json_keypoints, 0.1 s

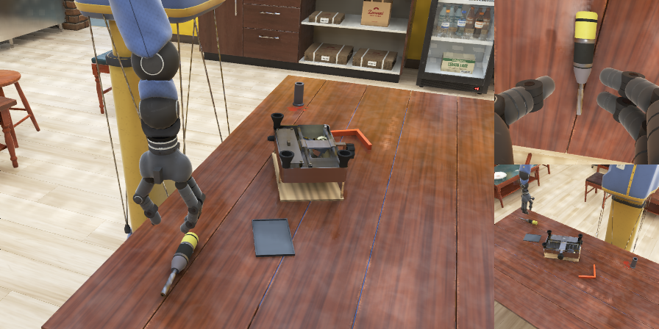R 417 -805 137, 0 2 -100, 99 15 1, 50, tips 0 -37 176, 15 35 178, -15 36 179. Base. Camera 874 -1565 757, -30 82 -48, 94 35 1
{"arm": {"points": [416.2, -807.7, 256.6, 382.2, -809.9, 136.3, 451.3, -799.7, 136.9], "thumb": [0.0, -36.6, 176.5], "index": [15.2, 35.4, 178.0], "middle": [-15.2, 35.9, 178.6]}, "base": [0.0, 0.0, 0.000]}

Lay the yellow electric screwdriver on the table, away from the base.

{"arm": {"points": [417.8, -815.8, 275.8, 382.9, -818.0, 155.8, 452.3, -807.7, 155.9], "thumb": [0.0, -36.8, 176.5], "index": [15.2, 35.0, 177.9], "middle": [-15.2, 36.0, 178.6]}, "base": [-0.1, -0.1, 0.000]}
